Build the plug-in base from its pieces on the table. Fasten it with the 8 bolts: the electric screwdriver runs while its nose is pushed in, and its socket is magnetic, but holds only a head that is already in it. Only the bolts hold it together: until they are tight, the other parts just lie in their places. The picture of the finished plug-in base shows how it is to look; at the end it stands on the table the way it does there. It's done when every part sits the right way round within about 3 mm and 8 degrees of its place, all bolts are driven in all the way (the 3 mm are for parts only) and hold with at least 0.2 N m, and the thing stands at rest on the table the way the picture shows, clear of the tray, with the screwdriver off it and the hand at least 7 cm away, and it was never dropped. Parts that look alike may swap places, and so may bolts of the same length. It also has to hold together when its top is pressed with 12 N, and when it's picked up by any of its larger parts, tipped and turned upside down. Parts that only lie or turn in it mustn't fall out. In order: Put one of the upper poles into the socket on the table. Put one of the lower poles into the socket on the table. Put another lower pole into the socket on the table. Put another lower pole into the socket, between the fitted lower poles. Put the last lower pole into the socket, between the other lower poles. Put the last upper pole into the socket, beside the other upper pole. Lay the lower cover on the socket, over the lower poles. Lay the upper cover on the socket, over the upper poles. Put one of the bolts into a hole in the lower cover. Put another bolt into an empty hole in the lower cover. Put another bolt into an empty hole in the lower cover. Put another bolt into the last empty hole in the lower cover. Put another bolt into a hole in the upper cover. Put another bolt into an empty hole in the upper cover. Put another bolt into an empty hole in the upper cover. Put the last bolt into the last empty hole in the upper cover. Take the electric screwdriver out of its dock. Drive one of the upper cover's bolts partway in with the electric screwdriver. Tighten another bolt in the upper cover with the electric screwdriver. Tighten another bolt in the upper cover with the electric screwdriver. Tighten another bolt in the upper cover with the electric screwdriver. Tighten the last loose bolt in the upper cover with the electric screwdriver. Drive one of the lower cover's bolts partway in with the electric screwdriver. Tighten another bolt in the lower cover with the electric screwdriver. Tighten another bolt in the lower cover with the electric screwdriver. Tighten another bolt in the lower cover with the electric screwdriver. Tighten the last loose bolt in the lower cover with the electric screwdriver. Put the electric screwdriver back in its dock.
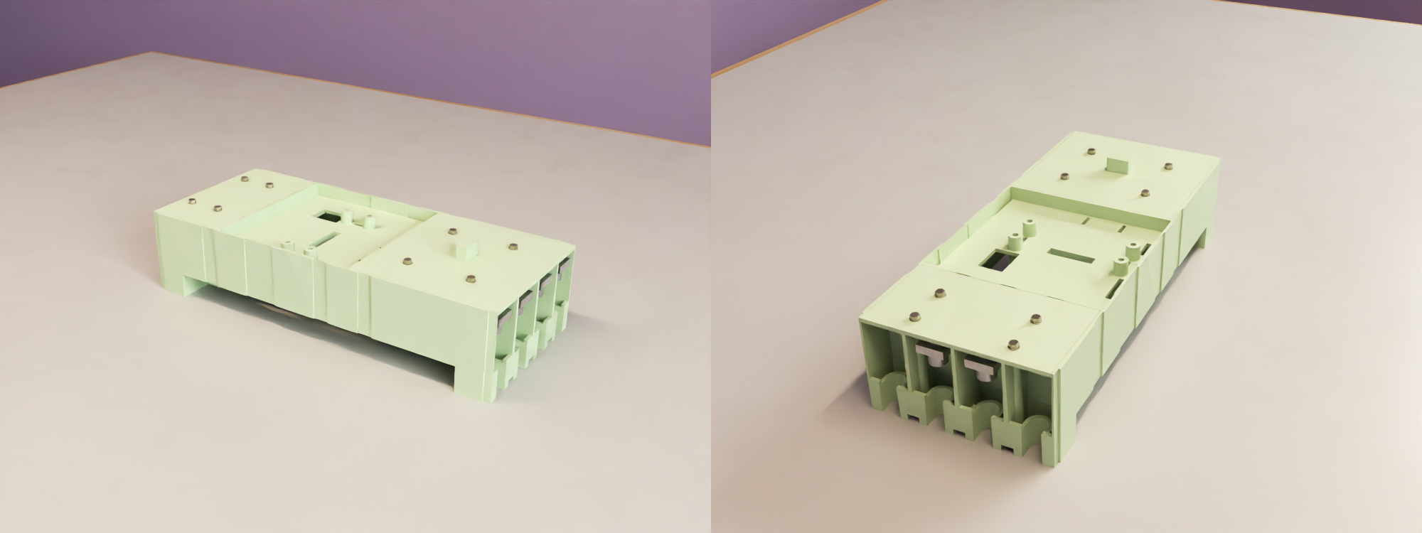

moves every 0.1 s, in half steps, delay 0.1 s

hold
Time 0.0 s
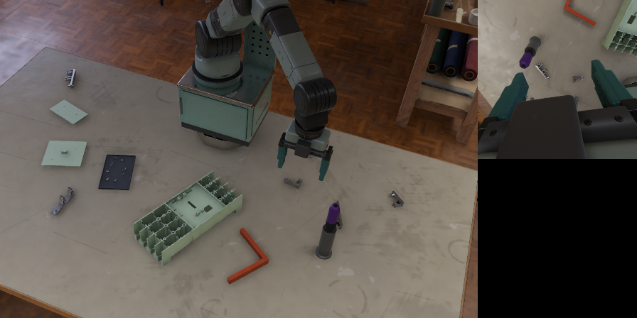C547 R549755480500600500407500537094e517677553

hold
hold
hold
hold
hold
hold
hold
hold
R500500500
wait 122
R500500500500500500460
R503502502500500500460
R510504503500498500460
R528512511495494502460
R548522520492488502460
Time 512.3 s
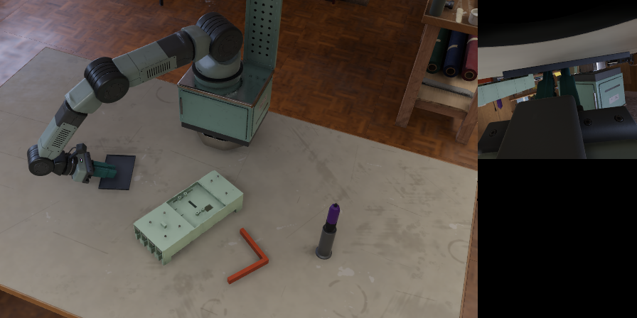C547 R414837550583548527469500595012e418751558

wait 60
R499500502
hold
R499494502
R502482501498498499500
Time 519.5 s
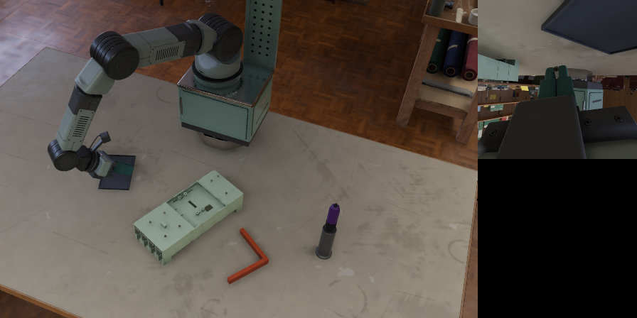C547 R431826541567565536437524573006e429721548

R592482462456444505500
R595482466454440504500
R592484474457440503500
R593484472457438503500
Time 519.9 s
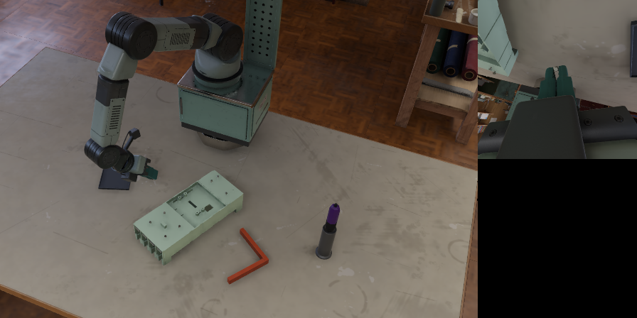C547 R451822533548580537413539530006e443703545

R596484471458436502500
R598486477459434500500
R601490483459434500500
R604492487457432499500
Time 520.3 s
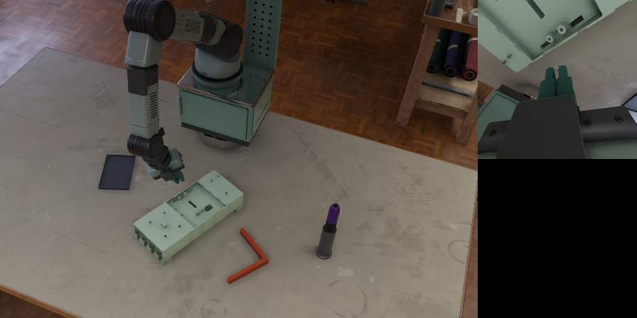C547 R471819527532590529411539475006e455692545

R602496486459430500500
R604498487459428500500
R598502488459430500500
R580508492466440499500
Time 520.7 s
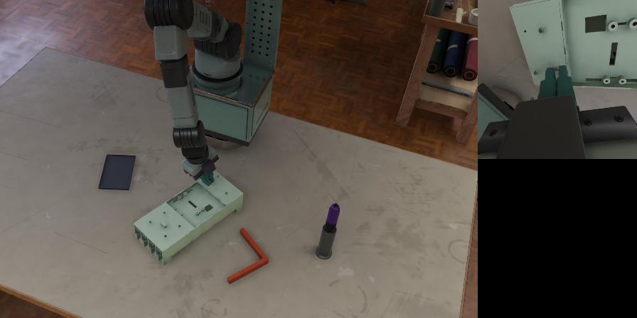C547 R493818524521597513438524425006e467685545

R558516495475454500500
R533518498485474498500
R513516501494490499500
R503510499
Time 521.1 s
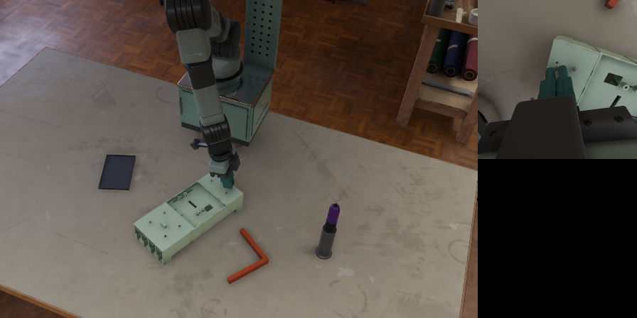C547 R506820523519598501467507406006e478685542

hold
hold
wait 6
R498502499
R498504499
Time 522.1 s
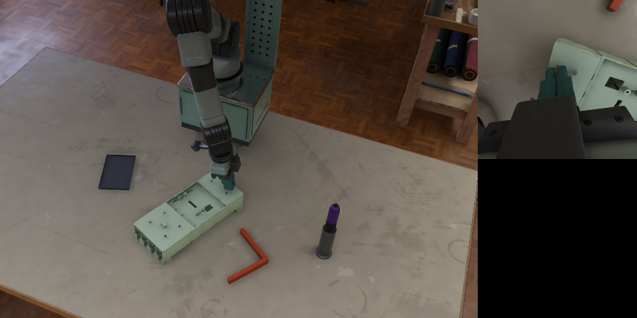C547 R506821523519598501468507406006e478686541

R498504499
R500504500
R500504500
hold
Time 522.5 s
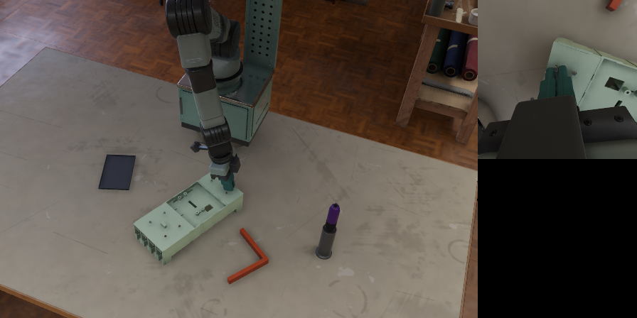C547 R506822523519598501468507406006e478687540

R501502498
R503502499499500502500
R502502501
R499500502
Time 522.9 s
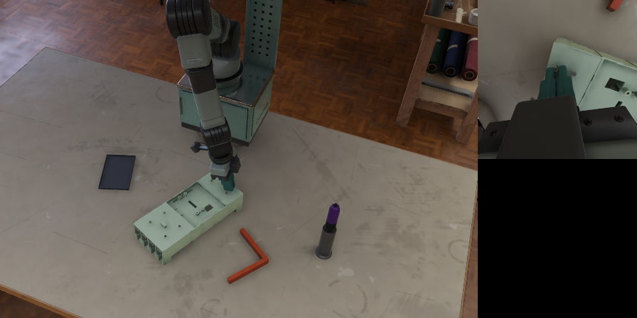C547 R506822523519598500468507405006e479687540

hold
R500500500
hold
hold
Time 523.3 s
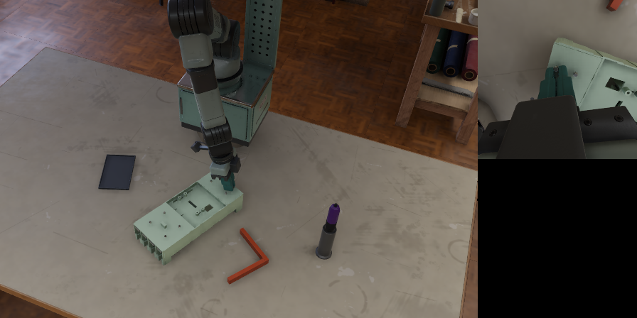C547 R506822523518598500468506405006e479687540

hold
hold
hold
hold
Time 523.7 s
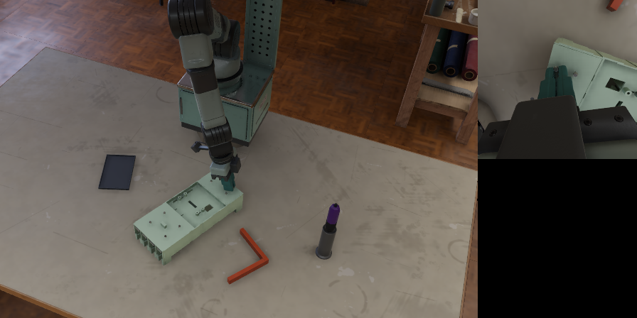C547 R506823523518598500468506405006e479687540

hold
R501500498
hold
R501500498
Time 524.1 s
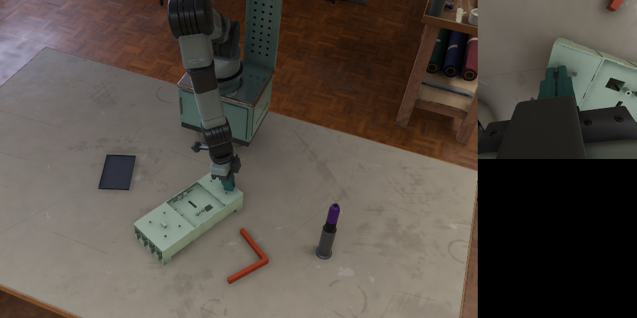C547 R506823523518598500468506405006e479687540

R500502500
R499502502
R497500501
hold
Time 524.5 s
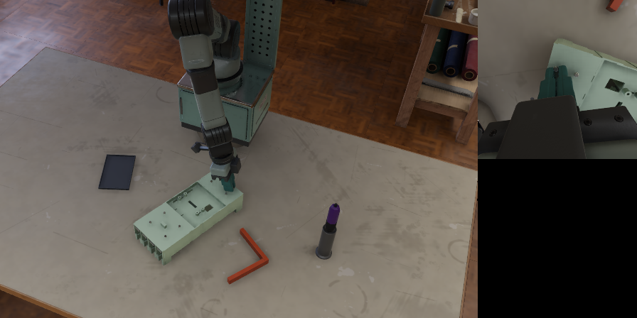C547 R506823523518598500468506405006e479687540

R498500499
R499502502
hold
hold
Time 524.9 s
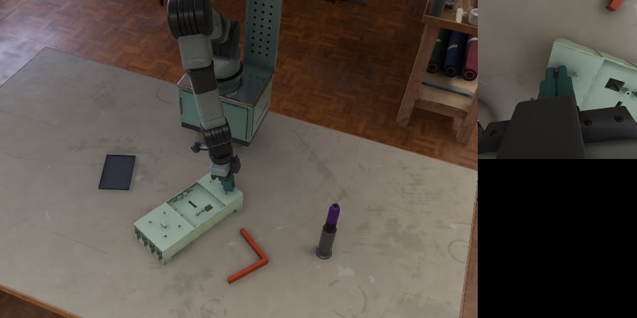C547 R506823523519598500468506405006e479687540

hold
hold
hold
hold
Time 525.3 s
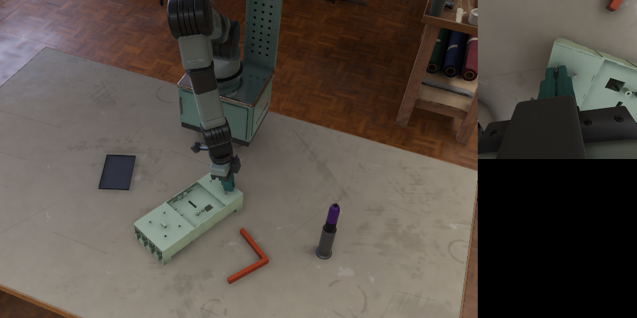C547 R506823523519598500468506405006e479687540

R500502500
hold
hold
hold
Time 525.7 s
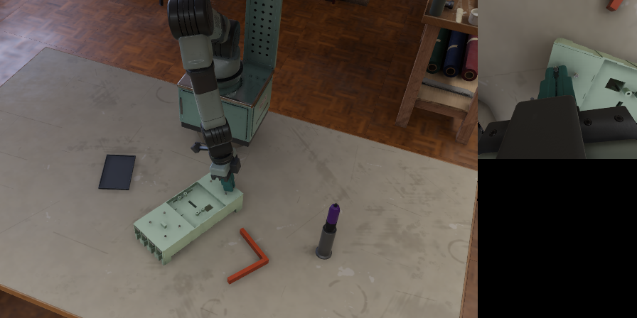C547 R506823523518598500468506405006e479687539

R500500500500500500514
R500500500500500500510
R500500500
hold
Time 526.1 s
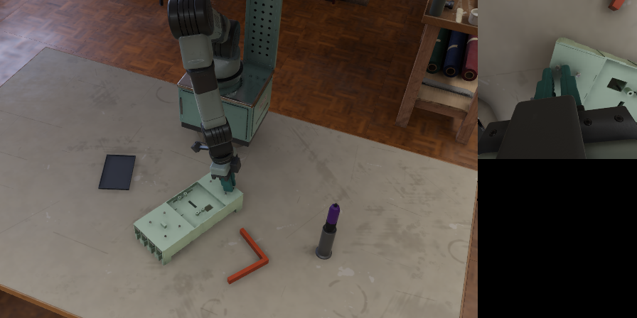C547 R506823524518598500468506405020e479687540

hold
hold
R500500500500500500506
hold
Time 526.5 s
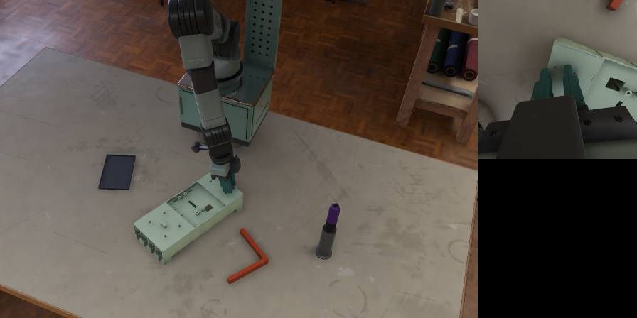C547 R506823523518598500468506405016e479687540

hold
hold
hold
hold
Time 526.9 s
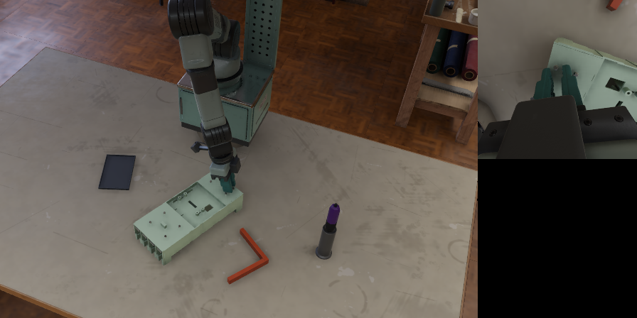C547 R506823523518598500468506406016e479687540

hold
hold
hold
hold
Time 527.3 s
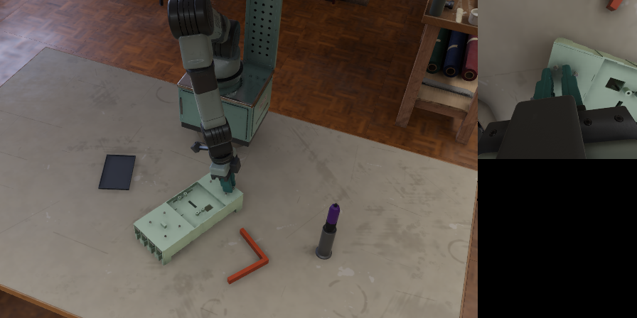C547 R506823523518598500468506406016e479687540

hold
hold
hold
hold
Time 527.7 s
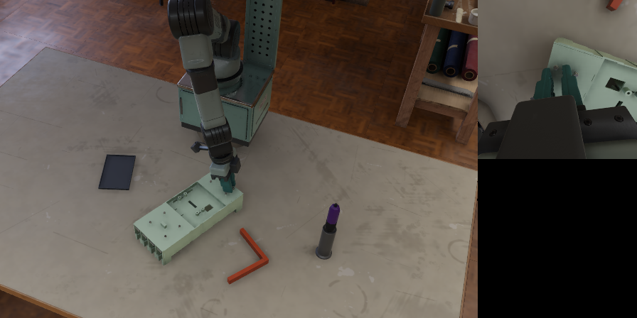C547 R506823523518598500468506405016e479687540

hold
hold
hold
hold
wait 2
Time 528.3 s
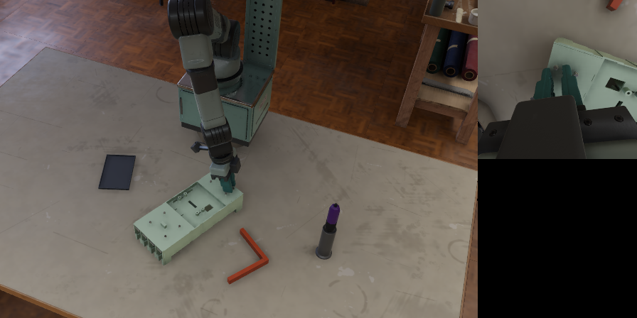C547 R506823523518598500468506405016e479687540

hold
hold
hold
hold
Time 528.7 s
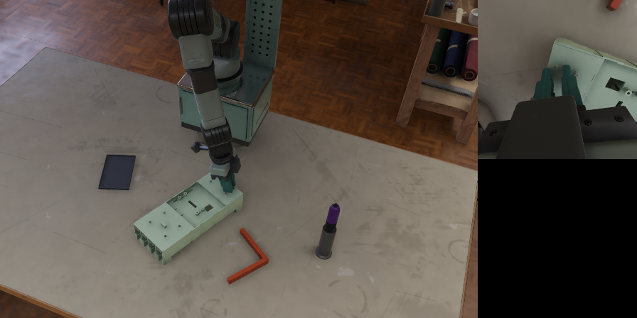C547 R506823523518598500468506405016e479687540

hold
hold
hold
hold
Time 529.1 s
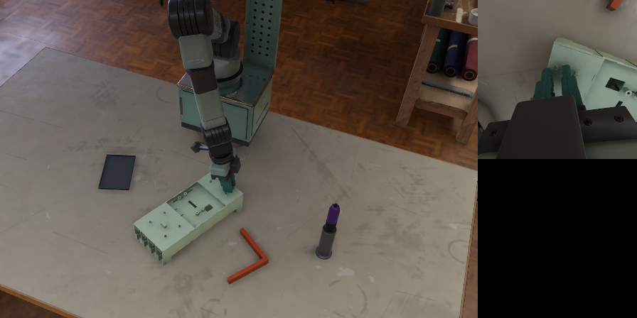C547 R506823523518598500468506406016e479687540

hold
hold
hold
hold
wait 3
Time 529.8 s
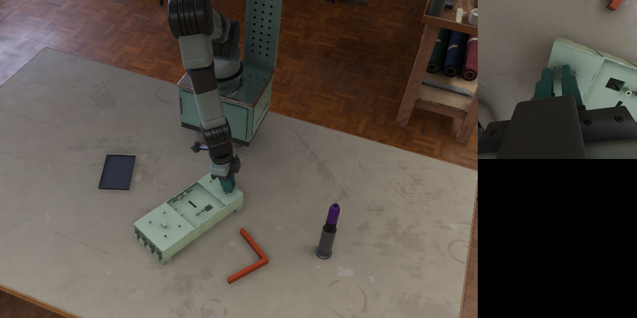C547 R506823523518598500468506406016e479687540

hold
hold
hold
hold
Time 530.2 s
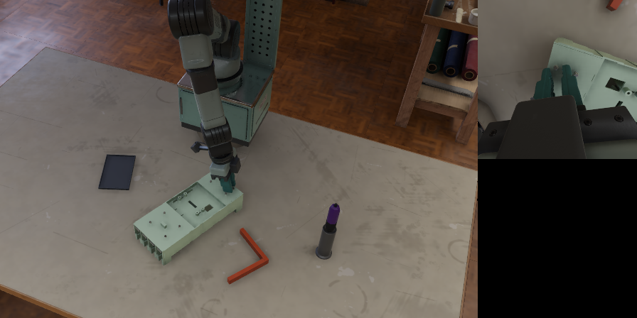C547 R506823523518598500468506406016e479687540

hold
hold
hold
hold
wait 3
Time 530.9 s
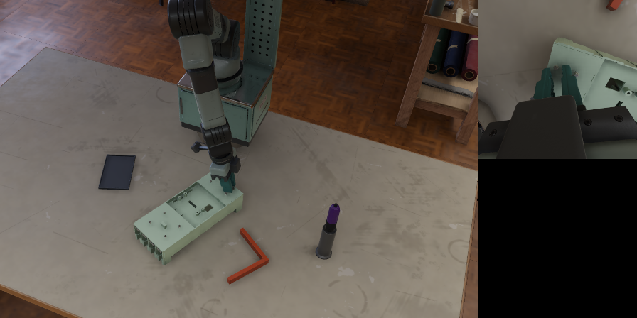C547 R506823523518598500468506405016e479687540

hold
hold
hold
hold
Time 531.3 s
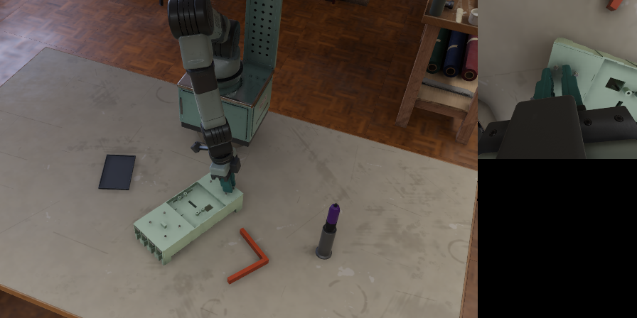C547 R506823523518598500468506405016e479687540

hold
hold
hold
hold
hold
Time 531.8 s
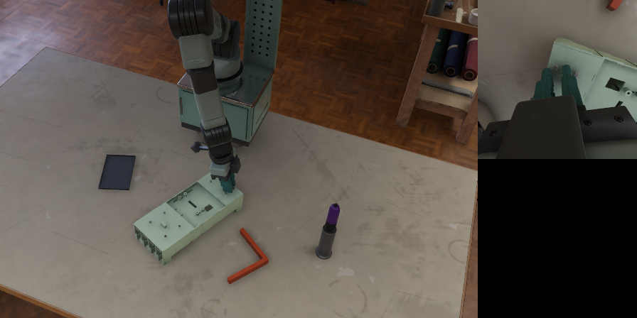C547 R506823523518598500468506405016e479687540

hold
hold
hold
hold
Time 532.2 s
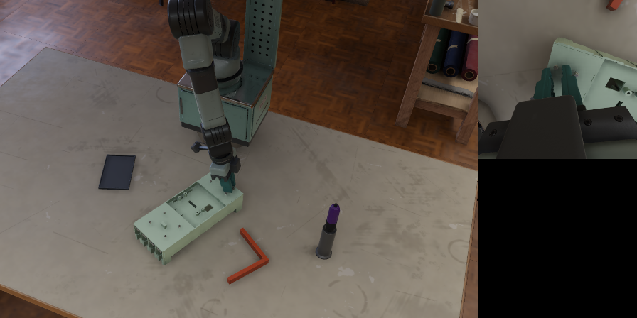C547 R506823523518598500468506405016e479687540

hold
hold
hold
hold
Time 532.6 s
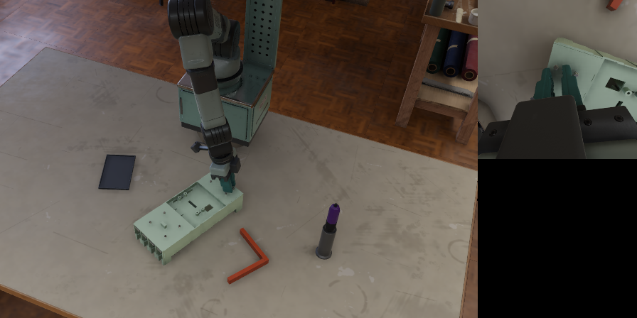C547 R506823523518598500468506406016e479687540

hold
hold
hold
hold
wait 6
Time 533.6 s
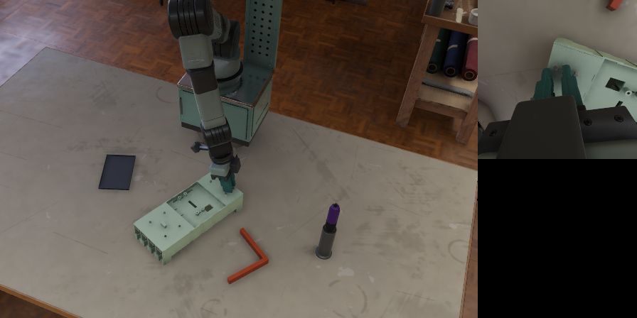C547 R506823523518598500468506405016e479687540

hold
hold
hold
hold
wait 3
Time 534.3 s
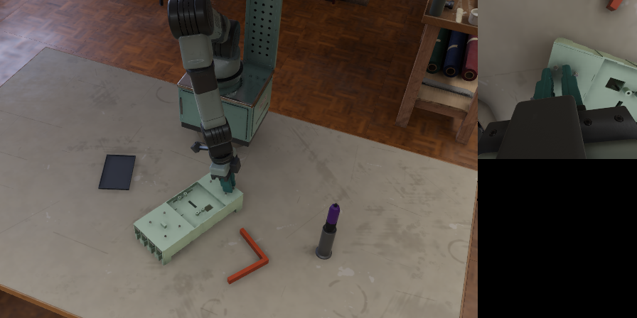C547 R506823523518598500468506405016e479687540

hold
hold
hold
hold
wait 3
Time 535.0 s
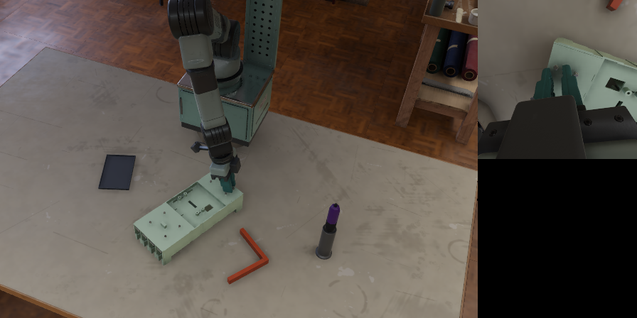C547 R506823523518598500468506405016e479687540

hold
hold
hold
hold
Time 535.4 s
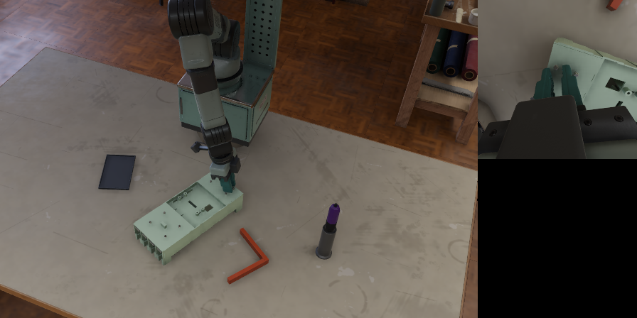C547 R506823523518598500468506405016e479687540

hold
hold
hold
hold
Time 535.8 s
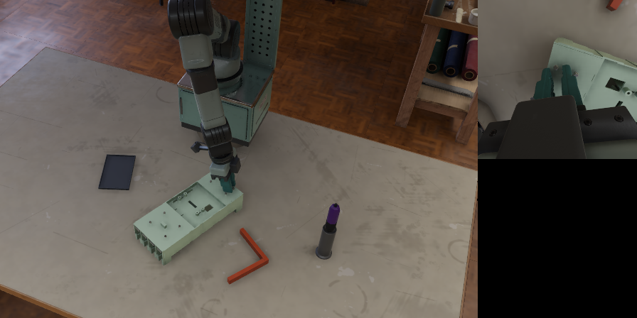C547 R506823523518598500468506405016e479687540

hold
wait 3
R500498500
R501492498
R506478494
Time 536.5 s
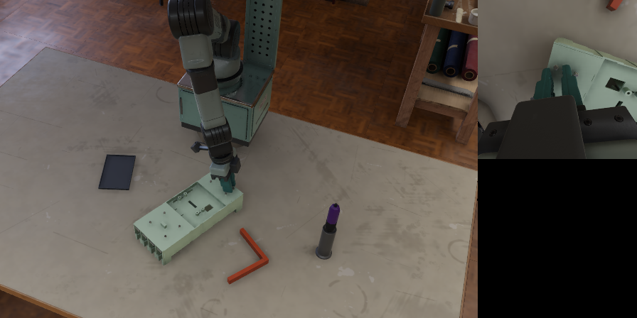C547 R506823523518598500468506405016e479687540

R518464485500500500534
R536456468501500503500
R556452453502502505500
R571452446501502507500
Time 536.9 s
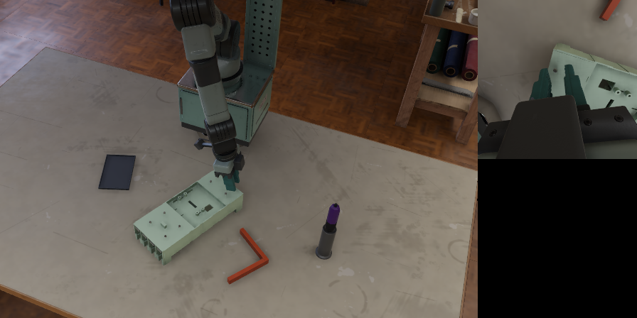C547 R510816520518598500468506406030e481682543

R579454441499502506500
R588456437499502506500
R585458438502502505500
R586454436502502505500
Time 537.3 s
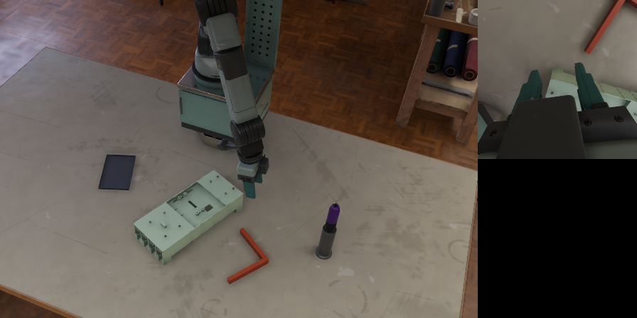C547 R526806508513599500466504406050e495679545

R582450438501502507500
R581450445499502506500
R585452446499500506500
R589452447499500506500
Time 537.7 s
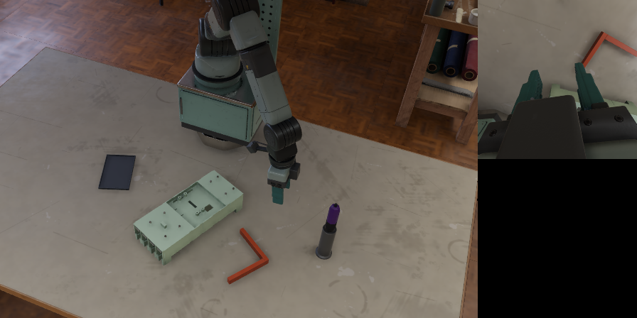C547 R543796495508600500464503407050e506681544

R594454450501502507500
R593456453
R589464460500502504500
R576480467500502504500
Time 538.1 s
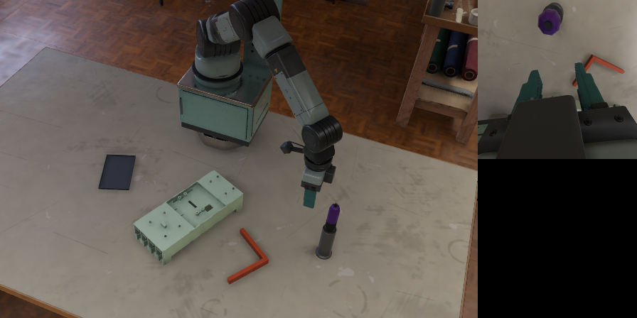C547 R563786484503600501463502407050e518688541

R562498475500500504500
R533520486
R514530496
R503522499
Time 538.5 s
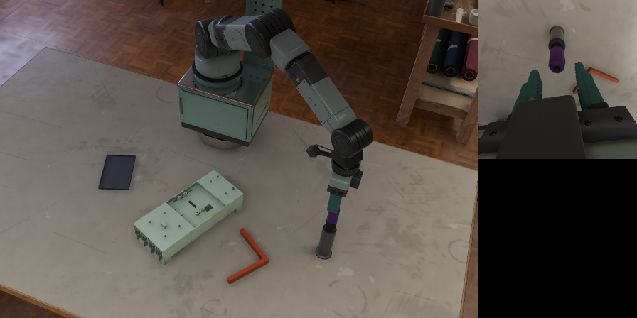C547 R575785479500600501463501407050e528697538

R501510498
hold
hold
hold
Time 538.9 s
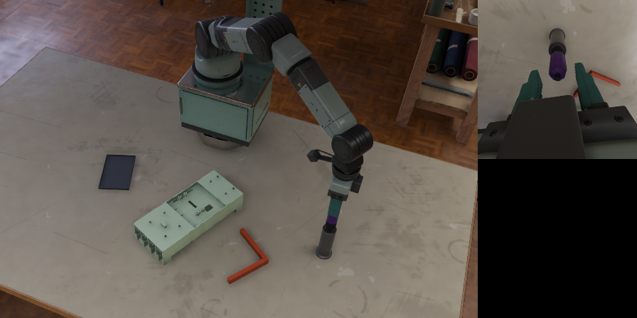C547 R576788479500600501463501407050e528698537

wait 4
R499502502500502500500
R497506501500506500500
R499518502499516502500
R502538501499528502500
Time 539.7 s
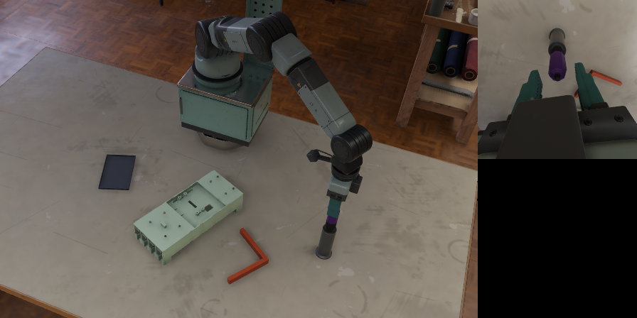C547 R575789479500600500460500408050e528698537

R503554502500538500500
R500560500500542500500
R500554500500534500500
R498542499500520500500
